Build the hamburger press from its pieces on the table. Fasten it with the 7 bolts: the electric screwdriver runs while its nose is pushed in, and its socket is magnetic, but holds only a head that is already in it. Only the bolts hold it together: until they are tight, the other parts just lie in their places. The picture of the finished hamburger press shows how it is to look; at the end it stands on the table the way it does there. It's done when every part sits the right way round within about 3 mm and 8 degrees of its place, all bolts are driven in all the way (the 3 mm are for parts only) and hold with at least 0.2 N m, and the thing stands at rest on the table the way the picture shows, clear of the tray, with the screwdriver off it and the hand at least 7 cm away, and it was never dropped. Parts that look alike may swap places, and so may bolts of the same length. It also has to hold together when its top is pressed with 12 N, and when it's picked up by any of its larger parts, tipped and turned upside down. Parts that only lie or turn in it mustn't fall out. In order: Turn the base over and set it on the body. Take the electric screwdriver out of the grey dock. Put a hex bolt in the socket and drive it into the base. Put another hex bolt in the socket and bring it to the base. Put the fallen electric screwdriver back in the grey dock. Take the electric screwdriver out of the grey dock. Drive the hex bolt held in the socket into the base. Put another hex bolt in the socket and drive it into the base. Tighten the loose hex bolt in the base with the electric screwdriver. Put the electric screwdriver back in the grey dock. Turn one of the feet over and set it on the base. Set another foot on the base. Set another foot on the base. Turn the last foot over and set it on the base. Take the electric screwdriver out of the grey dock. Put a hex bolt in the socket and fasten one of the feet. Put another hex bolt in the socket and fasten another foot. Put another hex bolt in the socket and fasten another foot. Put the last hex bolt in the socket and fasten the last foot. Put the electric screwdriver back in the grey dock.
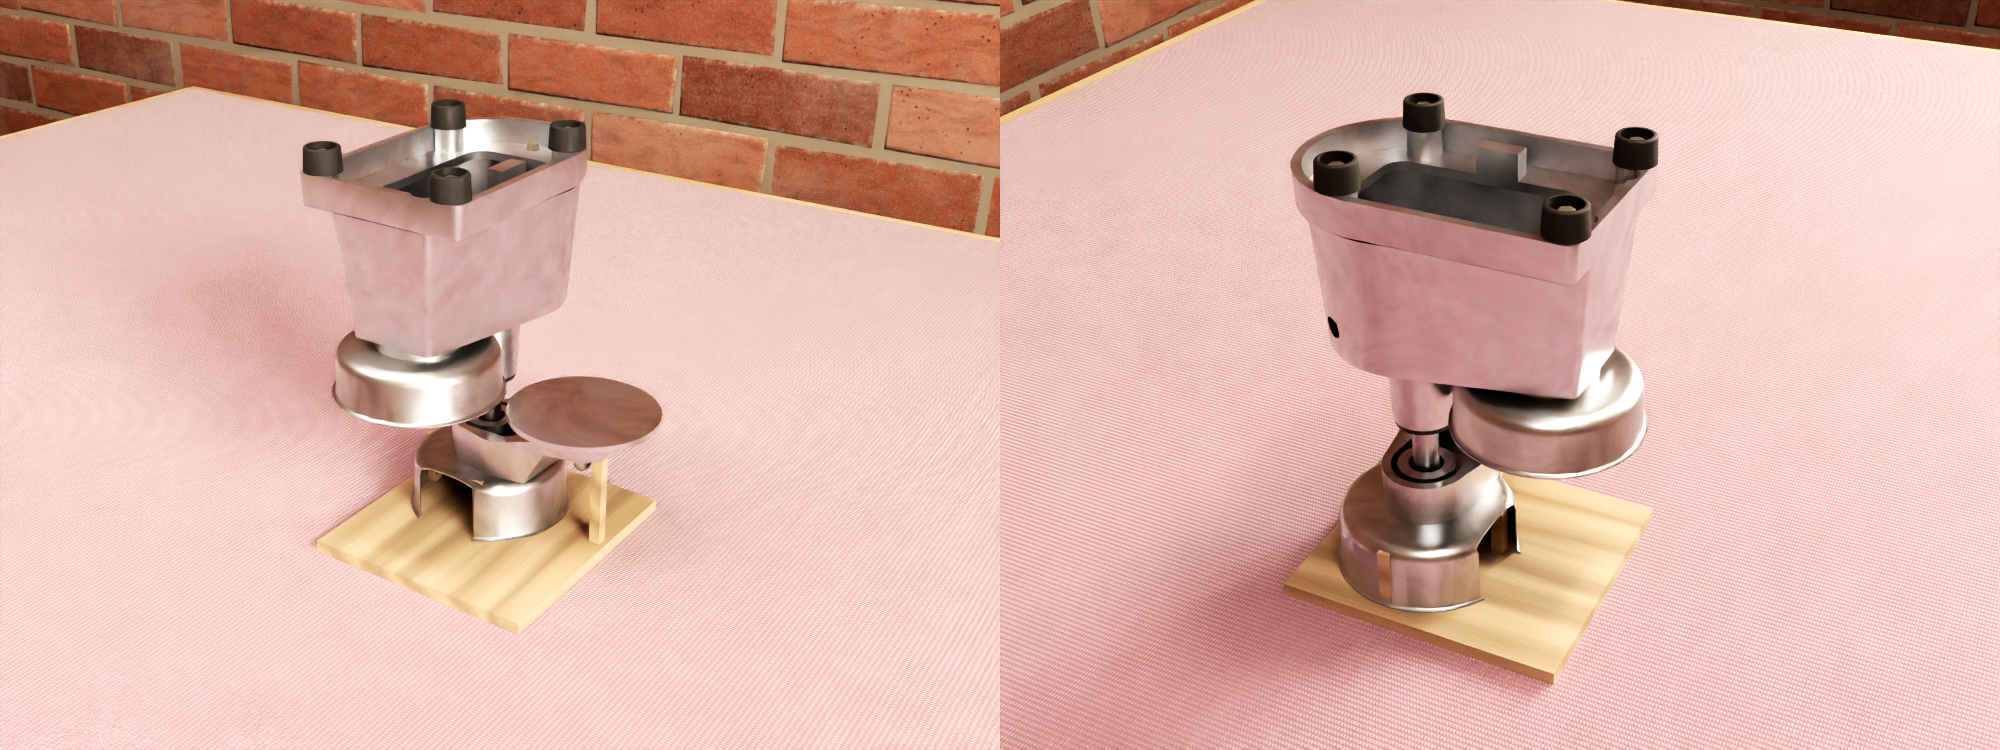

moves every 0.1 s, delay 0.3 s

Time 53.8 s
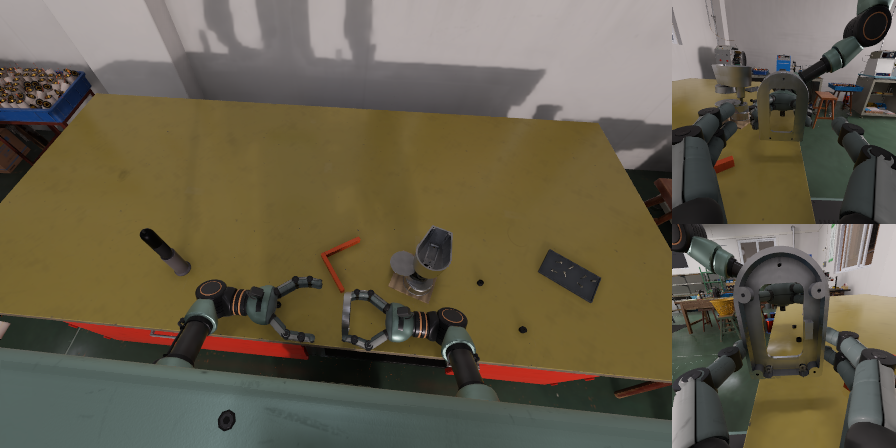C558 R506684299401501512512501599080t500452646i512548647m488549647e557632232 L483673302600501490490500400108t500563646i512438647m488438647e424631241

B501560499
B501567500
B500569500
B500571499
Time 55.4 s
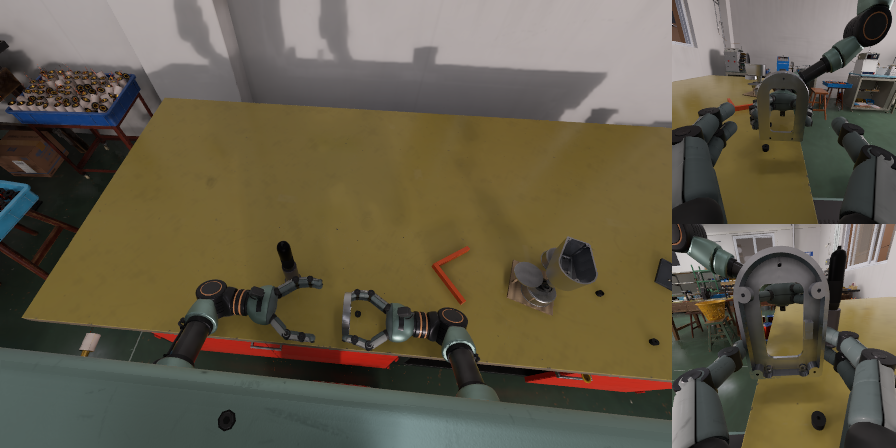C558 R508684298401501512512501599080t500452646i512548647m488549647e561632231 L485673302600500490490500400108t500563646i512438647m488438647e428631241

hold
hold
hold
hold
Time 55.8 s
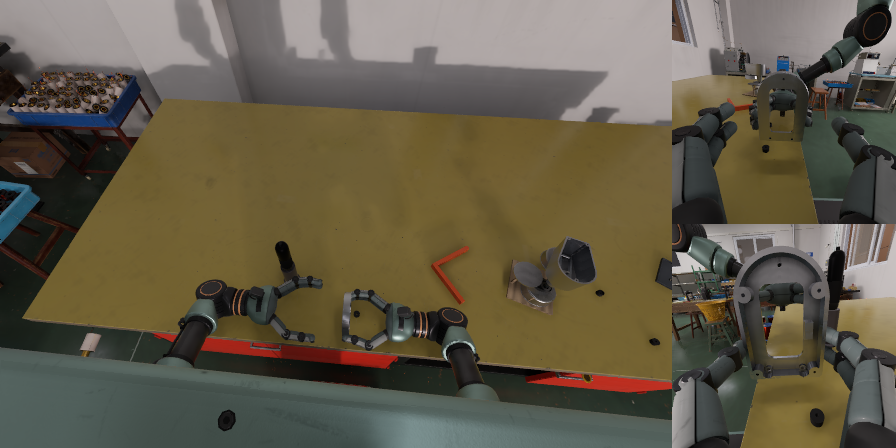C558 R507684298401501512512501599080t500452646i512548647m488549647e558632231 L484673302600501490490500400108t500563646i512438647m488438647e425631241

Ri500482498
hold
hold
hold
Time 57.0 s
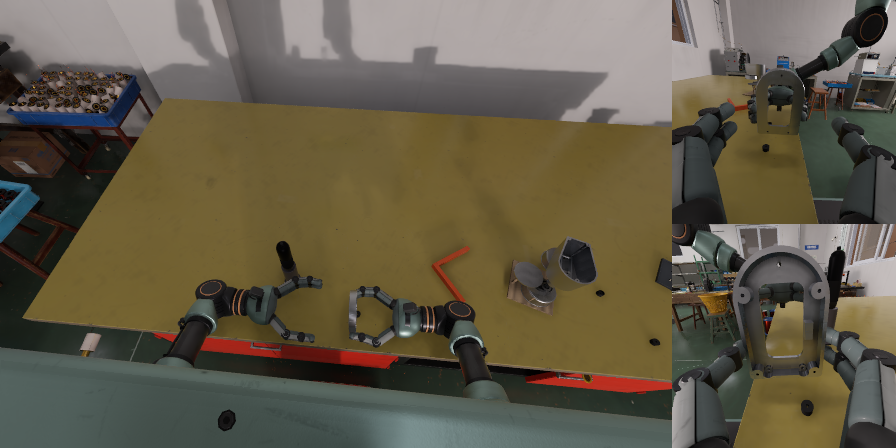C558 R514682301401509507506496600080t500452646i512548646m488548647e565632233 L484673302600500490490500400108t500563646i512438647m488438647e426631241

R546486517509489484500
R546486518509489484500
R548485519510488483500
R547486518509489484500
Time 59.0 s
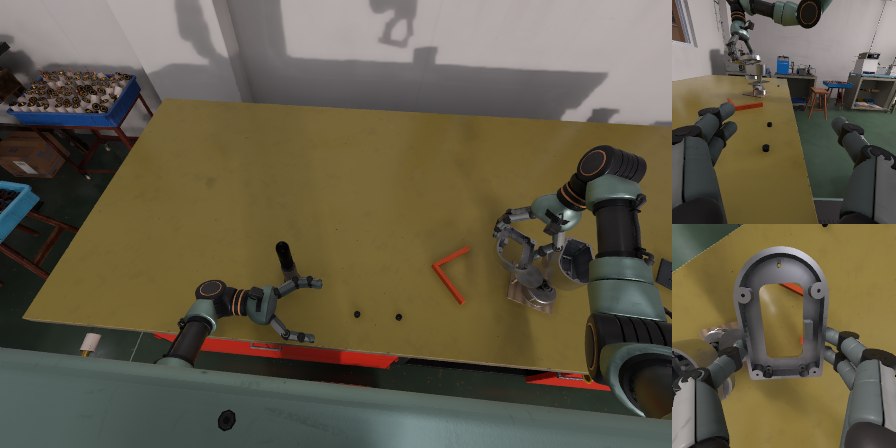C558 R614658336481598492417489555079t500452646i512548646m488548647e601609266 L484673301600501490490500400108t500563646i512438647m488438647e426631240

R514495504503497494500
R506496501502499497500
hold
hold
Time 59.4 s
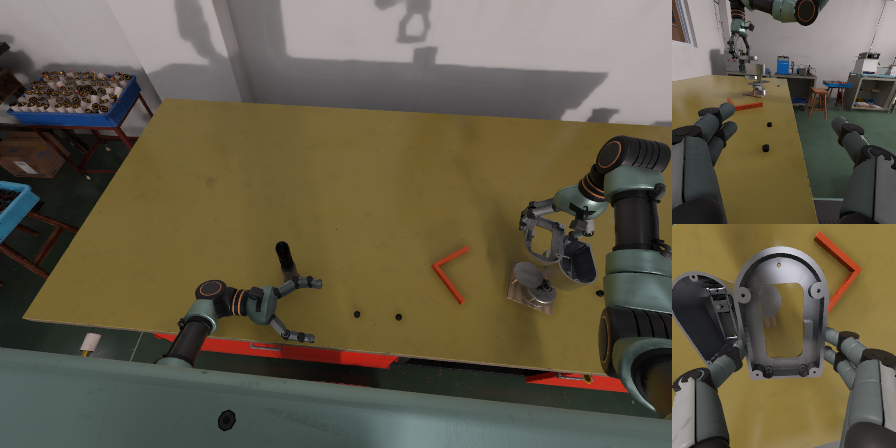C558 R627655341497600499411498545079t500452646i512548646m488548647e603607267 L484673301600501490490500400108t500563646i512438647m488438647e426631240

R499499499
hold
hold
hold
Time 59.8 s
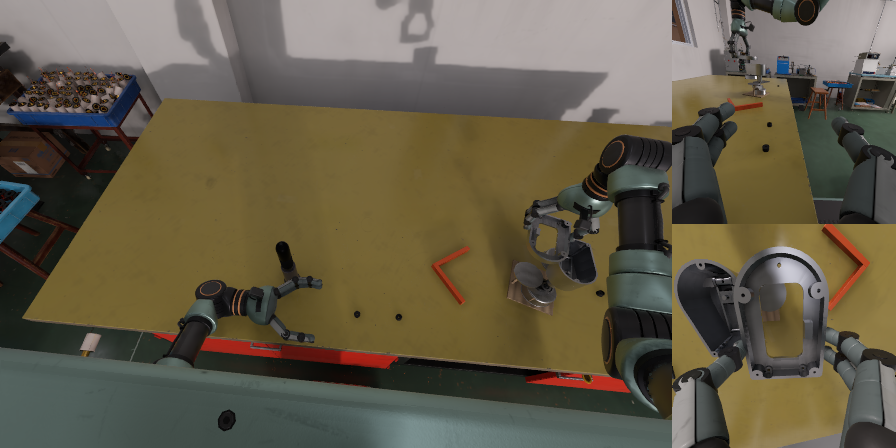C558 R628655341499600501411499545079t500452646i512548646m488548647e603607266 L484673301600501490490500400108t500563646i512438647m488438647e426631240

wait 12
R500498496
R502499492m500482498
R507500485500499500500
R512501477499499500500
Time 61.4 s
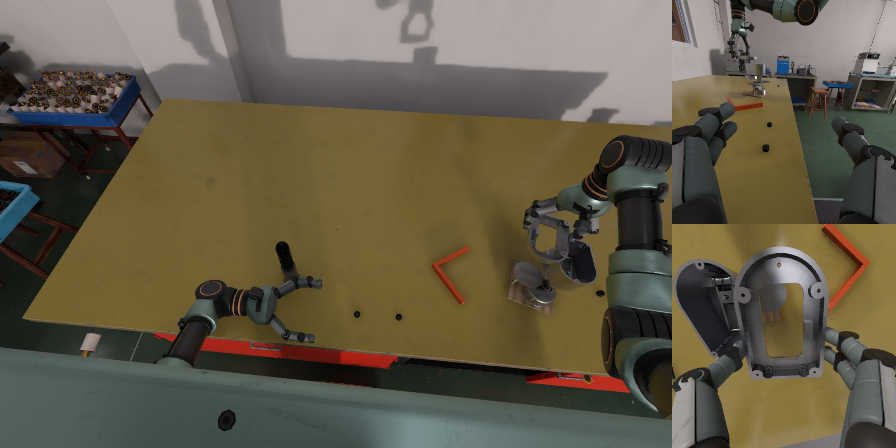C558 R628655341499600501411499545079t500452646i512548646m488548647e603607266 L484673301600501490490500400108t500563646i512438647m488438647e426631240

R514502471
R515502468499500501500m500482499
R516502468499500501500
R516502468
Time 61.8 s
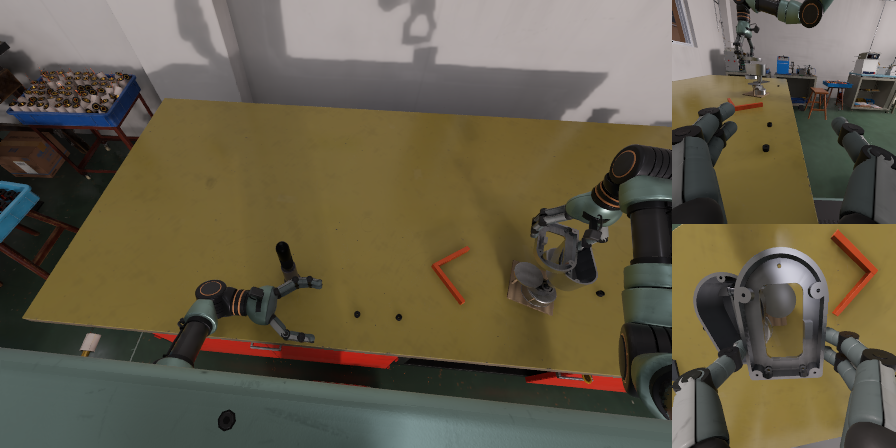C558 R633656333499600500410499544079t500452646i512548646m488548646e609608258 L484673301600501490490500400108t500563646i512438647m488438647e426631240

R513502472499499500500
R509500479
R504499488
R501498495
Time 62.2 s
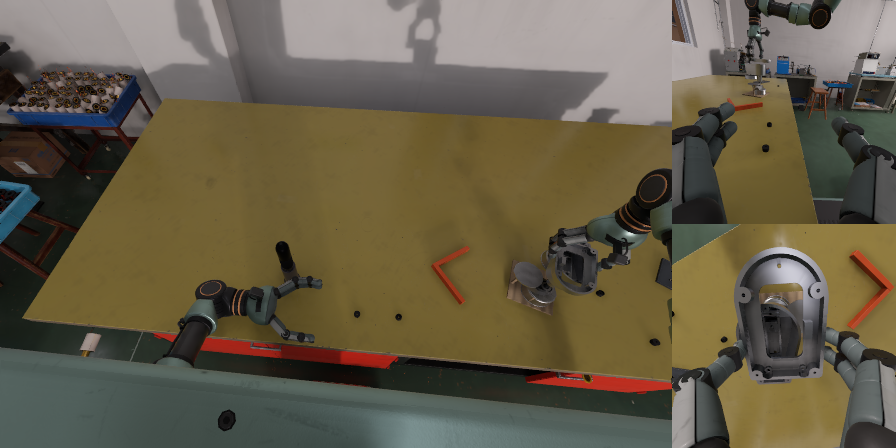C558 R639657321498600499410499544079t500452646i512548646m488548646e617604245 L484673302600501490490500400108t500563646i512438647m488438647e425631241

R499498499499500501500
hold
R499498499500500500500
hold
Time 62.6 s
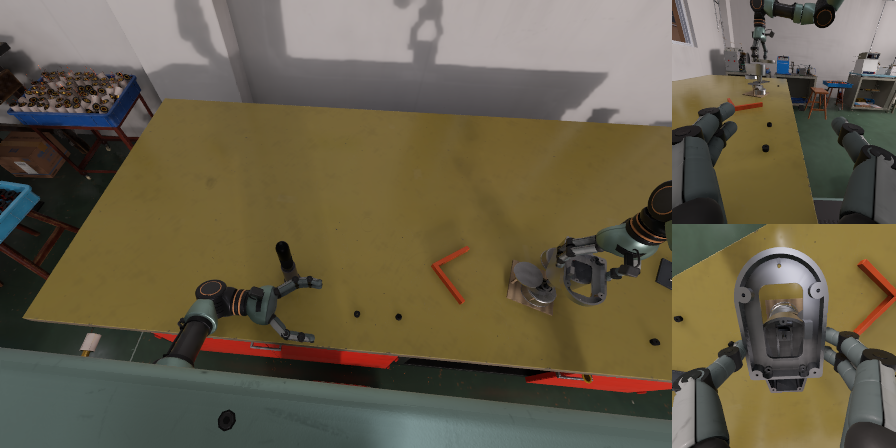C558 R640657318498600498410499543079t500452646i512548646m488548646e619603243 L484673302600501490490500400108t500563646i512438647m488438647e426631241

hold
hold
hold
hold
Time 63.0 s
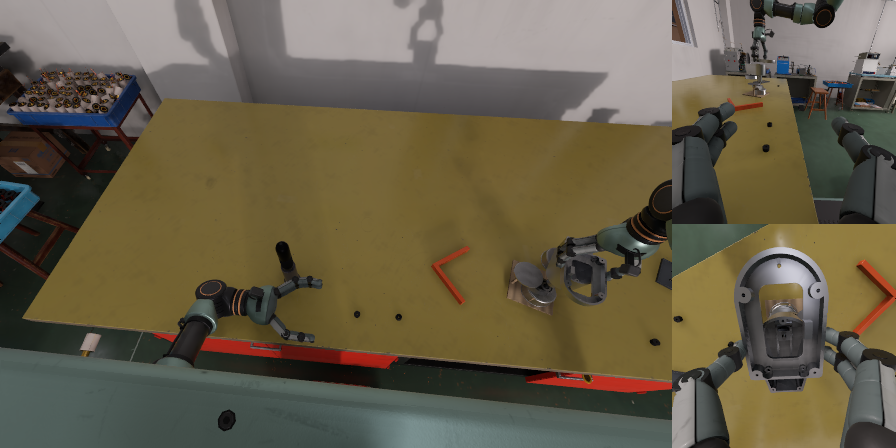C558 R640657318498600498410499543079t500452646i512548646m488548646e619602243 L484673302600501490490500400108t500563646i512438647m488438647e425631241

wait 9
R501498502
R503498506
R506499512
R509499518499501500500
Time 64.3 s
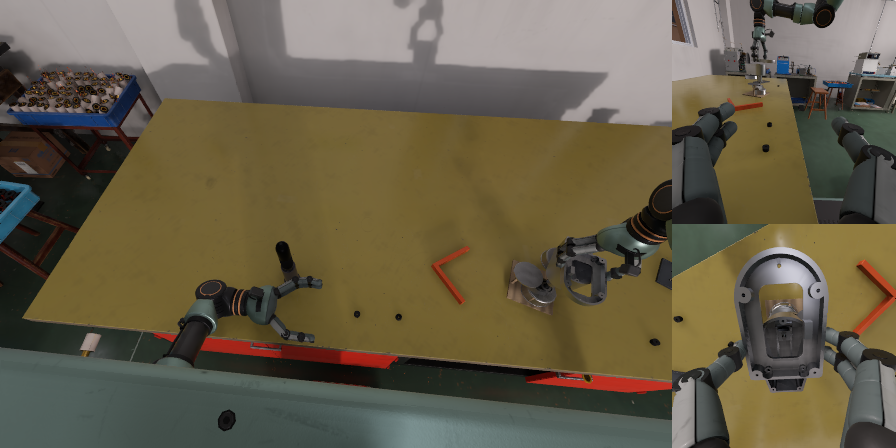C558 R640657318498600498410499543079t500452646i512548646m488548646e619603243 L484673302600501490490500400108t500563646i512438647m488438647e425631241

R510500521
R509501522499500500500
R506502516
R503502511
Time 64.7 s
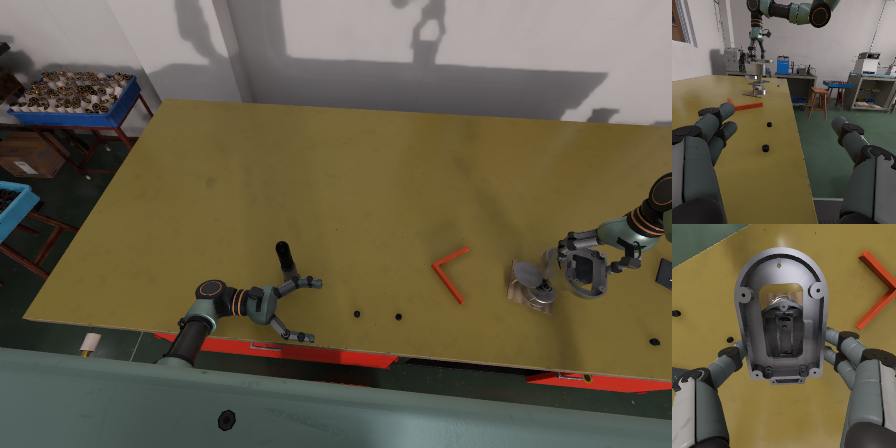C558 R644658324497600497410499544079t500452646i512548646m488548646e615603254 L484673302600501490490500400108t500563646i512438647m488438647e425631241

R501502504
R500501501
hold
R499499499
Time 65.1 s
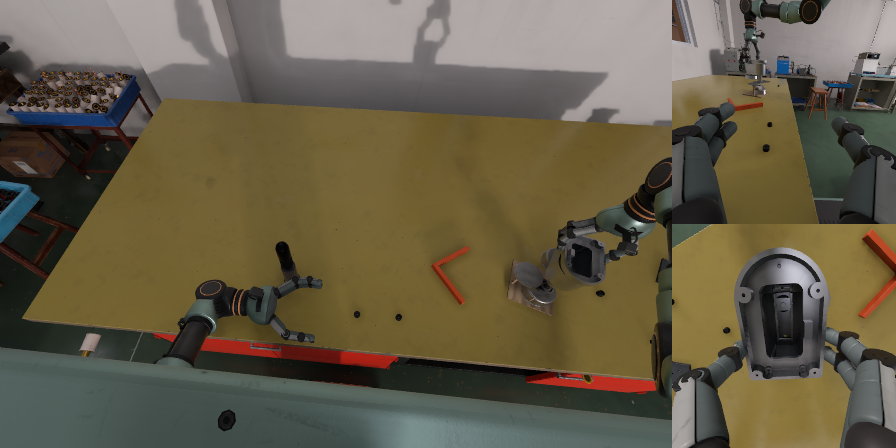C558 R647659330497600496410499544079t500452646i512548646m488548646e612602261 L484673301600501490490500400108t500563646i512438647m488438647e426631240

hold
hold
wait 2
R499498498
hold
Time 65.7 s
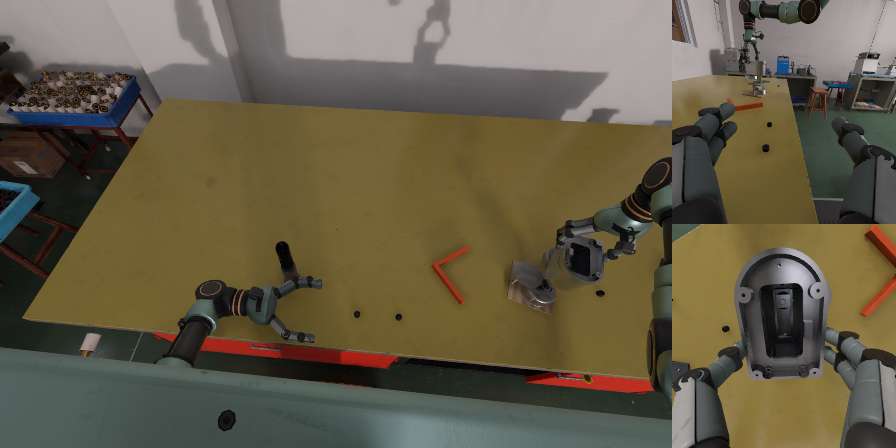C558 R647660331497600497410499544079t500452646i512548646m488548646e612603261 L484673301600501490490500400108t500563646i512438647m488438647e426631240

R499499498
hold
R499499498
R499500498
hold
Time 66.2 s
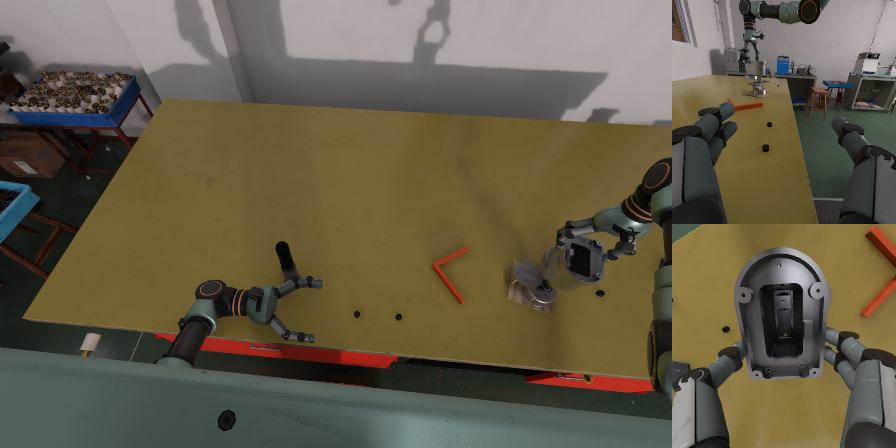C558 R647660330497600497410499544079t500452646i512548646m488548646e612603261 L484673301600501490490500400108t500563646i512438647m488438647e426631240

hold
hold
hold
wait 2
R499499499
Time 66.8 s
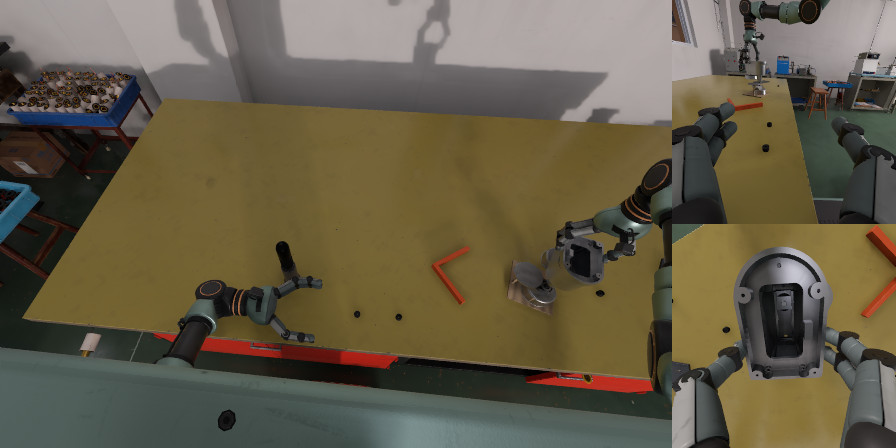C558 R647660330497600496410499544079t500452646i512548646m488548646e612603261 L484673302600501490490500400108t500563646i512438647m488438647e426631240

R499498499
hold
R499497500
hold
R499498499
R499499499
R499499499
R499499499
hold
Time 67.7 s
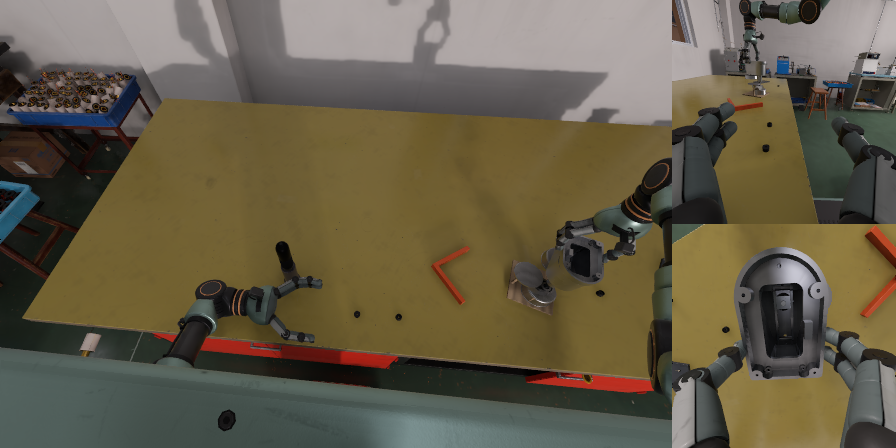C558 R647660330497600496410499544079t500452646i512548646m488548646e612603261 L484673301600501490490500400108t500563646i512438647m488438647e426631240

hold
R499499499
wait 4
R499498499
R499497499
hold
R499499498
hold
R499499499
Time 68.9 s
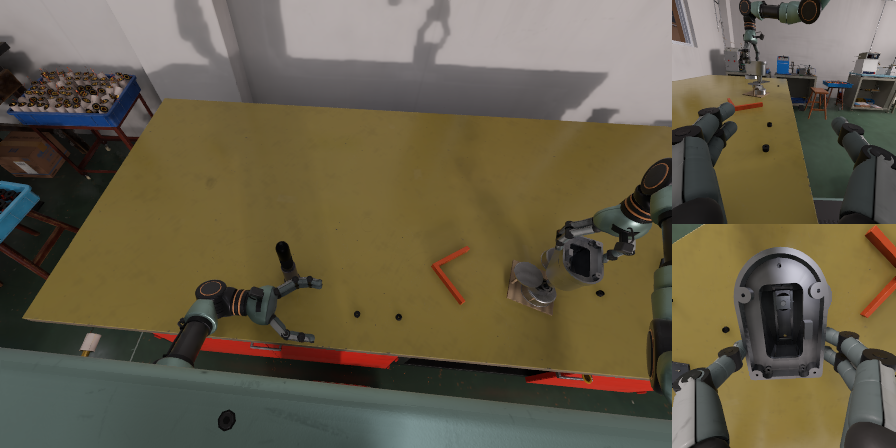C558 R647660330497600496410499544079t500452646i512548646m488548646e612603261 L484673302600501490490500400108t500563646i512438647m488438647e426631240

hold
hold
R499499499
hold
hold
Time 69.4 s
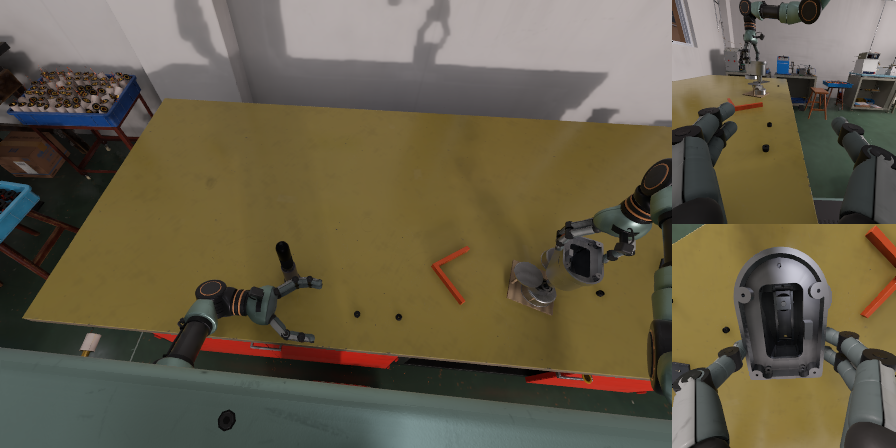C558 R647660330498600496410499544080t500452646i512548646m488548646e612603261 L484673302600501490490500400108t500563646i512438647m488438647e426631240

R499500499t500520498i500485499m500485499
Rt500508500i500494500m500494500
Rt500499500i500501500m500501500
Rt500498500i500502500m500502500
Rt500497500i500503500m500503500
Rt500497500i500504500m500504500
Rt500489500i500510500m500510500
hold
Ri500506500m500506500
Rt500498500
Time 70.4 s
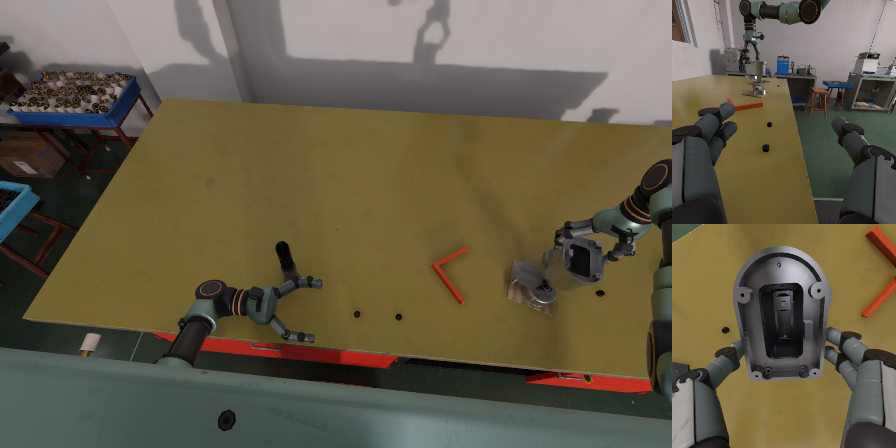C558 R647661330497600496410499544088t500448646i512552646m488552646e612603261 L484673302600501490490500400108t500563646i512438647m488438647e425631240

hold
hold
hold
hold
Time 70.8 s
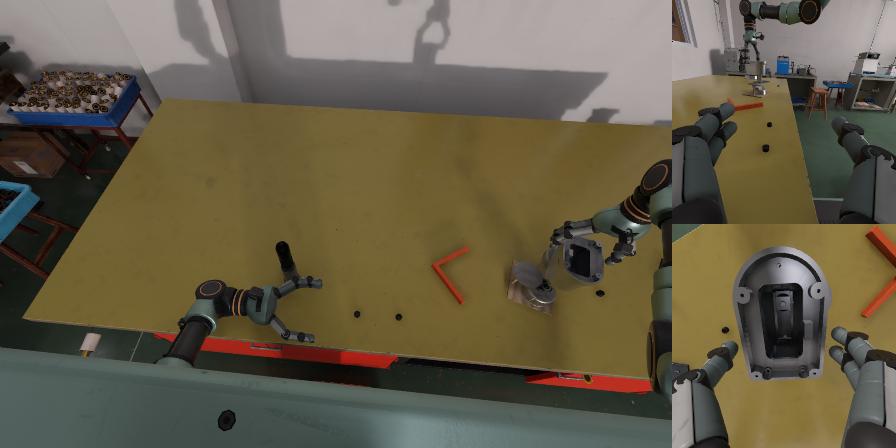C558 R647661330497600497410499544104t500439646i512560647m488560646e612603261 L484673302600501490490500400108t500563646i512438647m488438647e426631240

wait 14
Rt500501500i500499500m500499500
Rt500511500i500491500m500490500
Rt500513500i500488500m500488500
Ri500488500m500488500
Ri500488500m500488500
Rt500492500i500499500m500499500
Rt500502500i500494500m500494500
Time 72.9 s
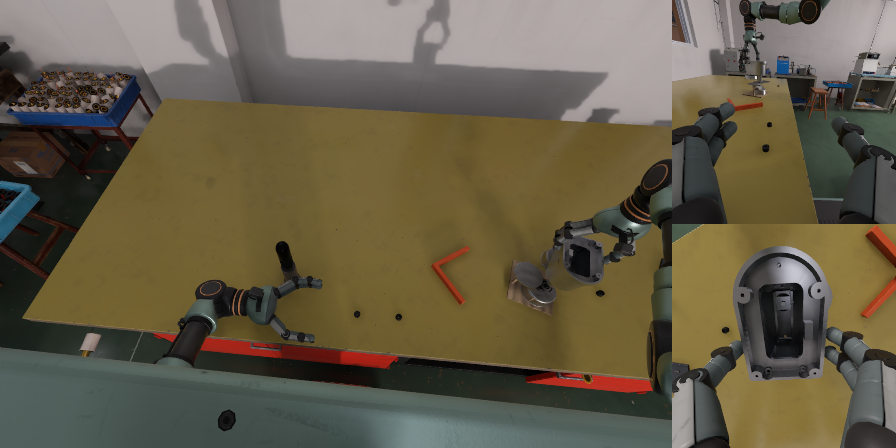C558 R647661330497600497410499544083t500450646i512550647m488550646e612603261 L484673302600501490490500400108t500563646i512438647m488438647e426631240

Rt500515499i500486499m500485499
Rt500525498i500480498m500480498
R500498499m500481498
Rt500525497i500479497m500479497
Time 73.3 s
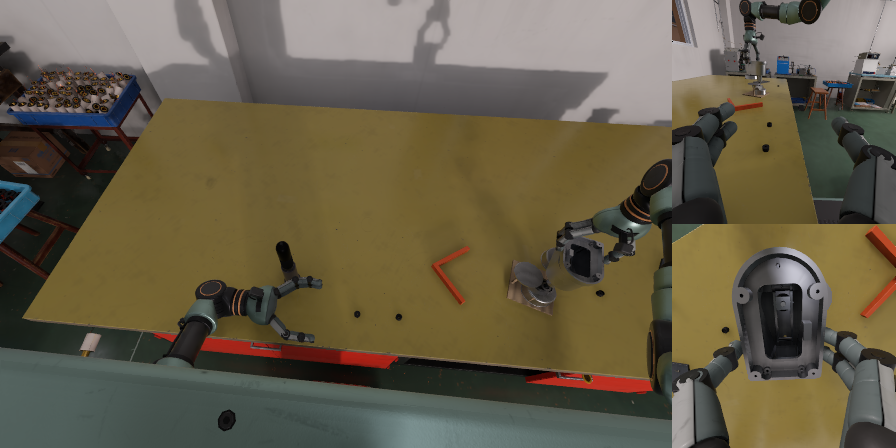C558 R647661330497600497410499544079t500449646i512545647m488544646e612603261 L484673302600501490490500400108t500563646i512438647m488438647e426631240

hold
hold
hold
hold
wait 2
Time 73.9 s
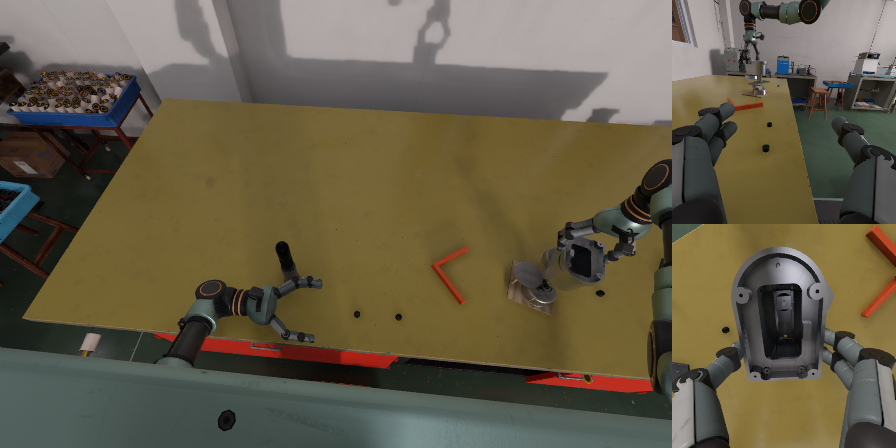C558 R647661330497600497410499544077t500450645i512543646m488543646e612603261 L484673301600501490490500400108t500563646i512438647m488438647e426631240

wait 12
R499497499
R498497499
R498497499
R497498499500500501500
hold
hold
hold
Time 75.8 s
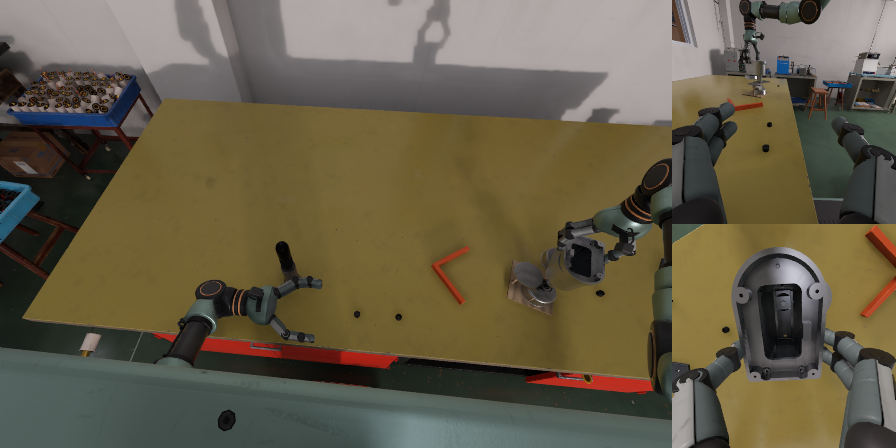C558 R646660330497600497410499544077t500450645i512543646m488543646e612603260 L484673301600501490490500400108t500563646i512438647m488438647e425631240

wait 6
R499499499
hold
R499500499
hold
hold
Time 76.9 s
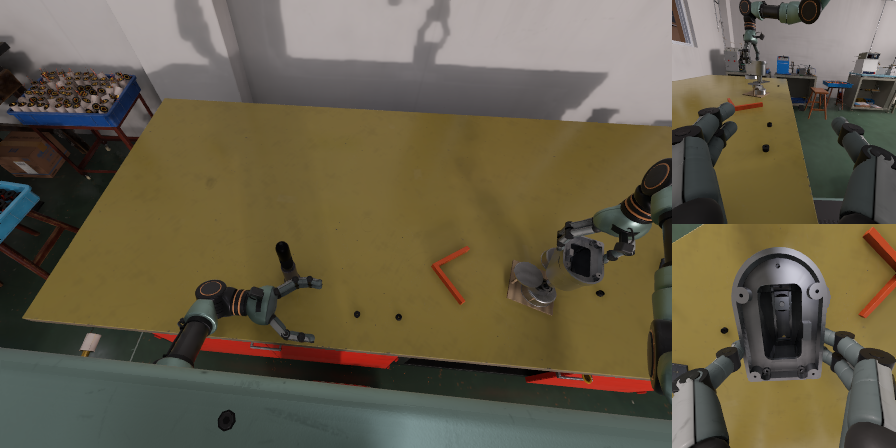C558 R646660330496600497410498544077t500450645i512543646m488543646e612603261 L484673301600501490490500400108t500563646i512438647m488438647e425631240

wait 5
R498498499
hold
hold
R499497499
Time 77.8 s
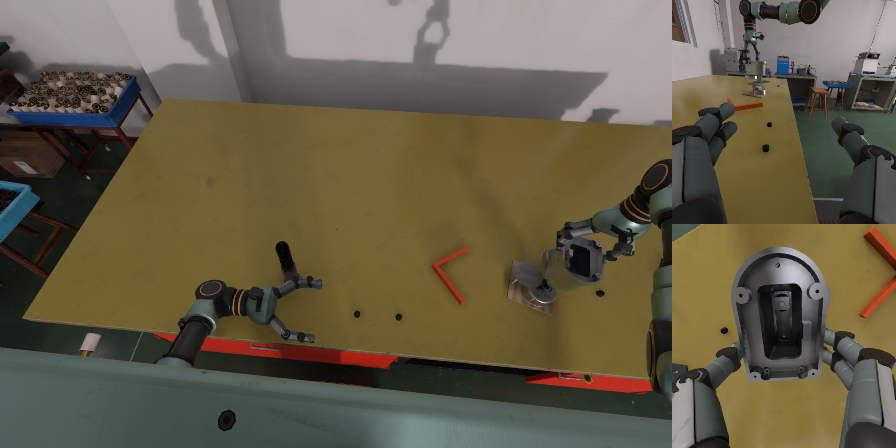C558 R646661330496600497410498544077t500450645i512543646m488543646e612603261 L484673302600501490490500400108t500563646i512438647m488438647e426631240

hold
hold
R500499499
hold
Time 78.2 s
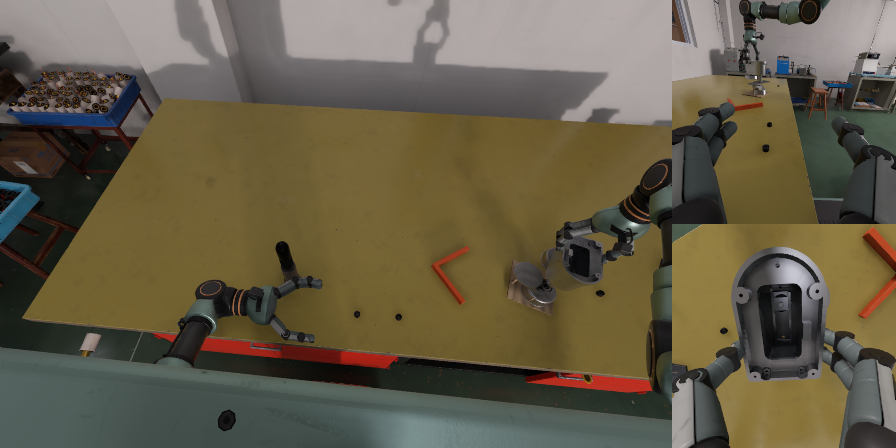C558 R646660330496600497410498544077t500450645i512543646m488543646e612603261 L484673301600501490490500400108t500563646i512438647m488438647e426631240

R499499499
Rt500525498
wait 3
R499499499t500519499i500485499m500485499
Rt500506500i500495500m500495500
Rt500499500i500501500m500501500
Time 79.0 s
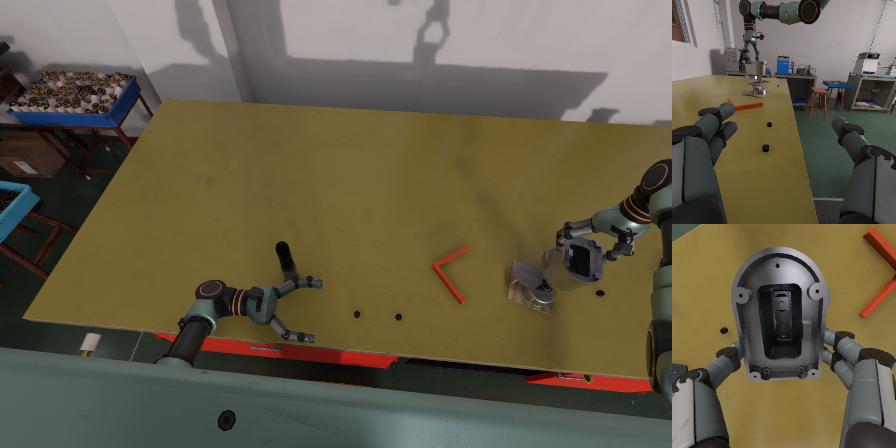C558 R646661330496600497410498544080t500448645i512545647m488545646e612603261 L484673302600501490490500400108t500563646i512438647m488438647e426631240

Rt500498500i500502500m500502500
Rt500497500i500503500m500503500
Rt500496500i500504500m500504500
Rt500490500i500515500m500513500
Ri500516500m500513500
Rt500495500i500512500
Ri500504500
Ri500499500
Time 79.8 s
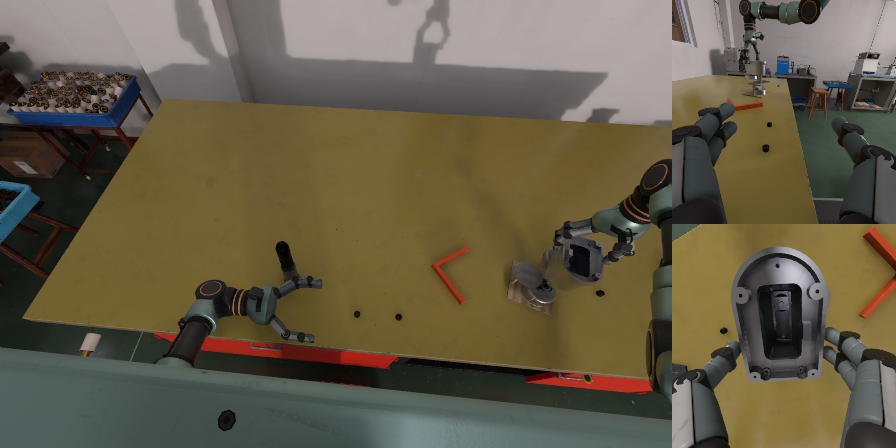C558 R646661330496600497410498544100t500439645i512557647m488555647e612603261 L484673302600501490490500400108t500563646i512438647m488438647e426631240

Ri500499500
hold
hold
hold
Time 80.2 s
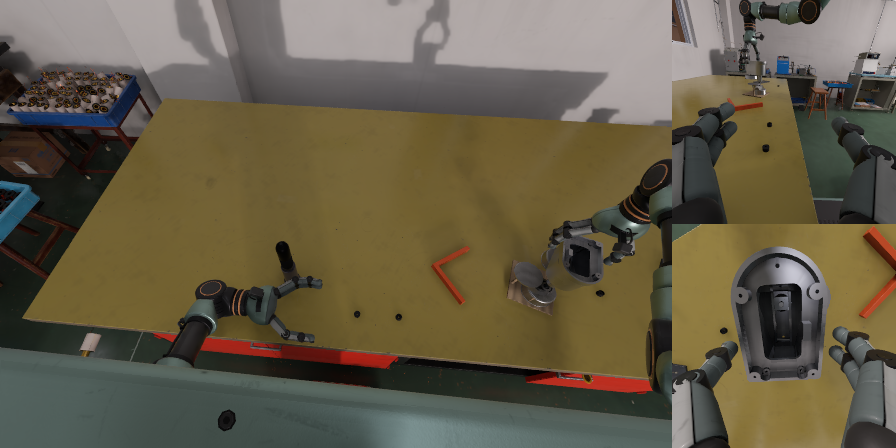C558 R646661330496600497410498544104t500439645i512560647m488559647e612603261 L484673302600501490490500400108t500563646i512438647m488438647e426631240

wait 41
R499497499 L497498499t500501500i500498500m500498500
R499495499 L494495498500498500500
R499492499 L487490497500496500500t500503500i500497500m500497500
R498487499 L478484496500494500500
R498484499 L470479498500492500500t500503500i500498500m500498500
R499483499 L464479502500490499500
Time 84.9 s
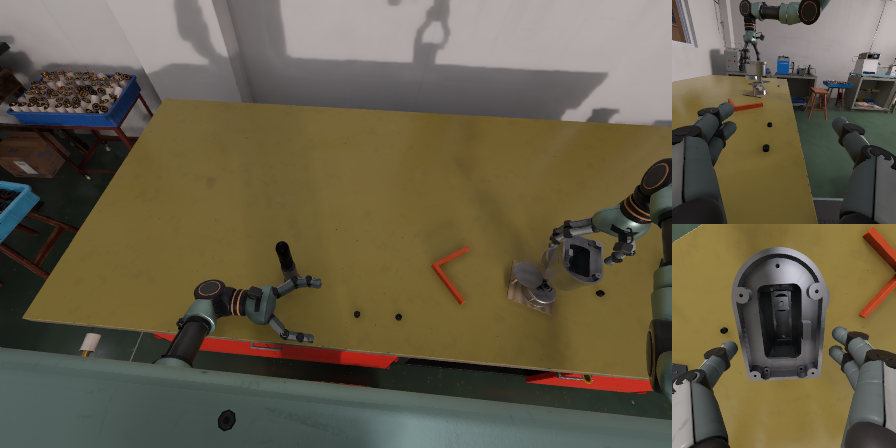C558 R646660330496600496410498544105t500438645i512560647m488559647e612603261 L483671301600501492492500400111t500564646i512437647m488437647e423630237

R499485499 L460483508500489499500i500499500
R499488499 L459490516500488499500
R499493499 L461497523500488500500
L463504529501488500500
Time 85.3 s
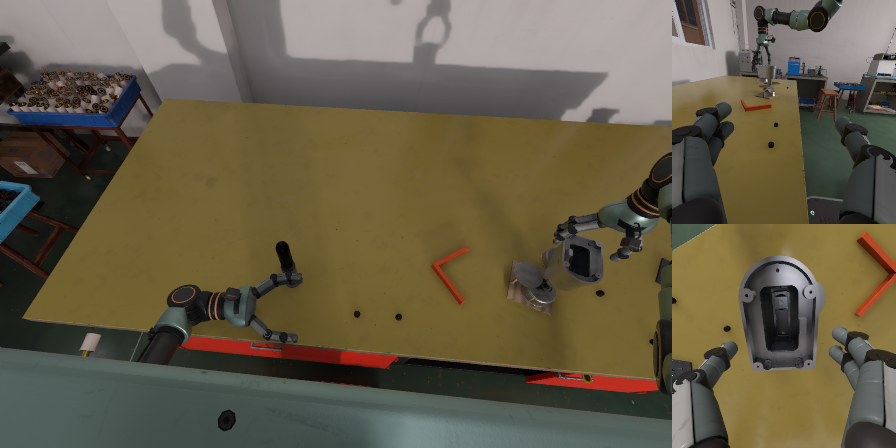C558 R646654331496600497410498544105t500438645i512560647m488559647e614601261 L470664302600501504504500400116t500567646i512434647m488434647e409625230

L467509531501489499500
L470514534500490499500
L476516534500491500500
L485516531500493500500
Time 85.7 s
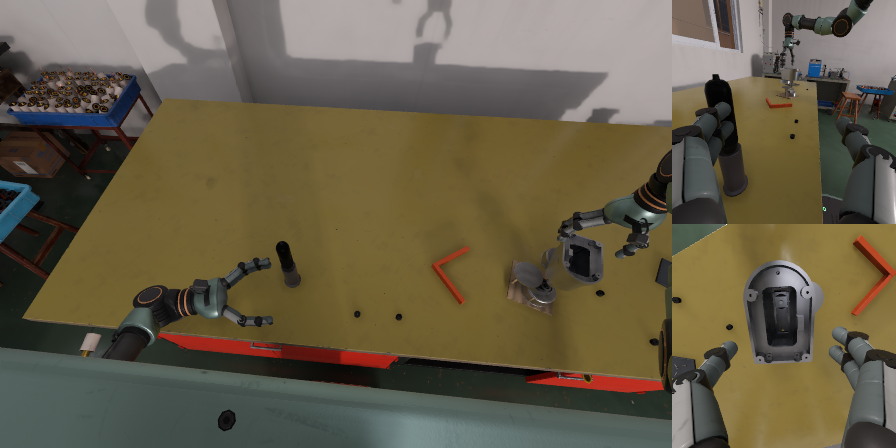C558 R646652330496600497410498544105t500438645i512560647m488559647e614601260 L455664313598501520520501402117t500568646i512434647m488434647e402622235

L494514526500495500500
L504510520500497501500
L509506514500498501500
L510503508
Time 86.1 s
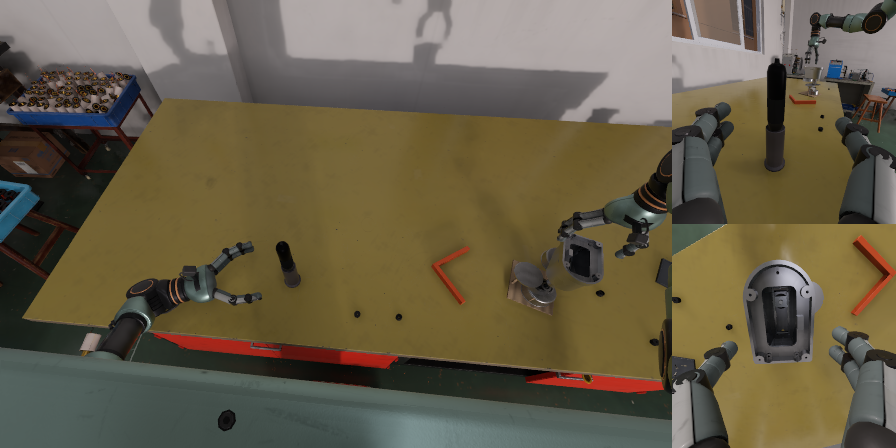C558 R646652330496600497410498544105t500438645i512560647m488559647e614601260 L446670326595500531531500405117t500568646i512434647m488434647e406624248

L507501503
L504500500
hold
hold
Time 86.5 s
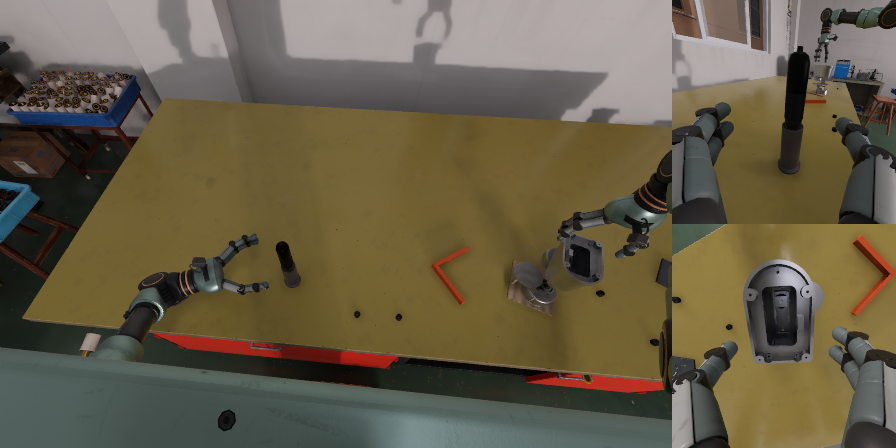C558 R646652330496600497410498544105t500438645i512560647m488559647e614601260 L449673332594500533533500406117t500568646i512434647m488434647e409625252

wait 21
Lt500497500i500502500m500502500
L502500498t500496501
L506500497t500490502i500507502m500506502
L513501496500500499500t500483502i500512502m500512502
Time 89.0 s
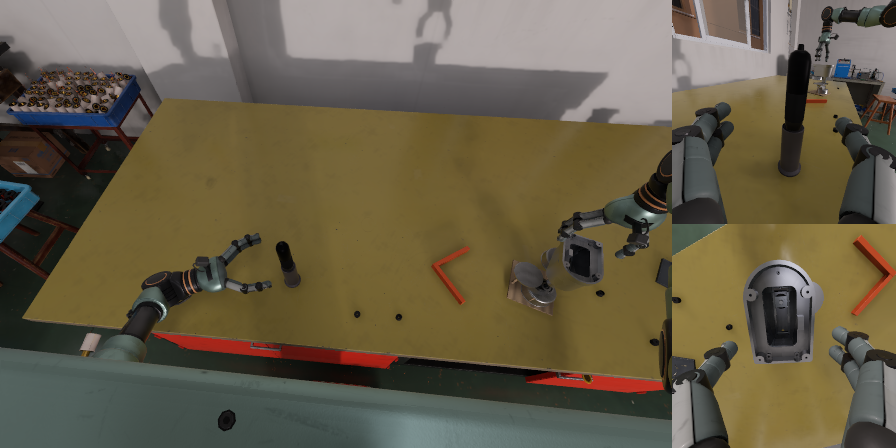C558 R646652330496600496410498544105t500438645i512560647m488559647e614601260 L450673332594501533533500406116t500567646i512434647m488434647e409626251

L519501496500499498500t500479501i500516502m500516502
L522502498t500481500i500515501m500515501
L523501499t500485499i500513500m500513500
L519500501t500490498i500510499m500510499
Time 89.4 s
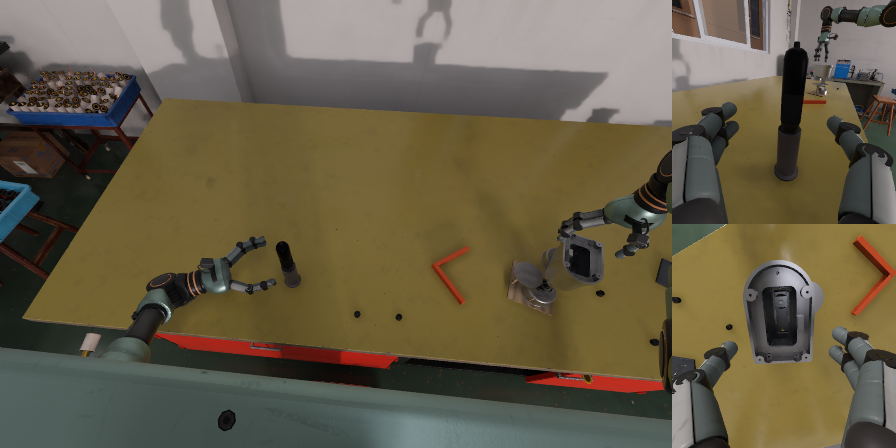C558 R646652330496600496410498544105t500438645i512560647m488559647e614601260 L455673331594500533533500406089t500551648i512445649m488445649e412627250

L516500503t500489497i500511498m500511498
L511499503t500488496i500512497m500512497
L507499502t500505500i500501499m500501499
Lt500509501
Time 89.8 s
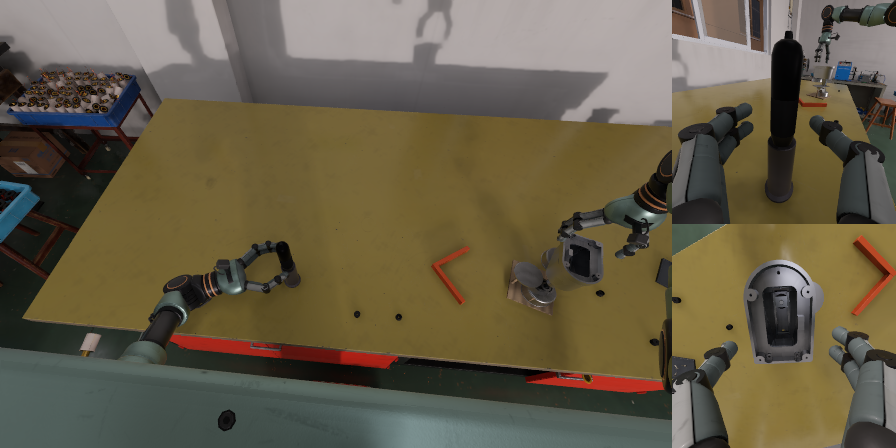C558 R646652330496600496410498544105t500438645i512560647m488559647e614601260 L463674332594499534534500406059t500535646i512460648m488460648e416628249

L500499500
Li500498500m500498500
hold
hold
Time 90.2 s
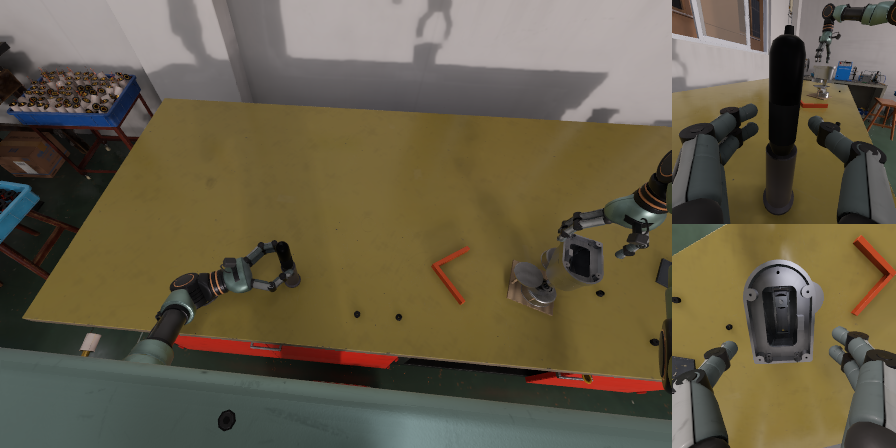C558 R646652330496600497410498544105t500438645i512560647m488559647e614601260 L465674332594499534534500406060t500539646i512462647m488462647e417629249

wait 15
L499499499
L499499498500501501500
hold
L499500499t500495500i500505500m500505500
hold
Lt500495500i500505500m500505500
